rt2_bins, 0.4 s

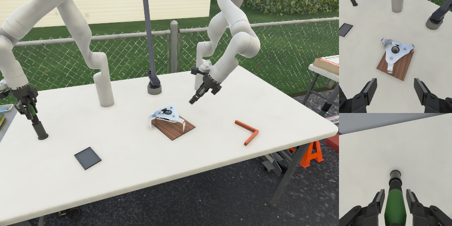R 289 -659 155, 0 -2 -100, -99 17 0, 46. L 488 85 214, -38 -39 -84, -71 70 0, 76. Camera 1204 -267 679, -78 24 -58, 30 95 0

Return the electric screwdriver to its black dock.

0 128 128 163 128 128 128 117 128 128 128 128 128 128 30
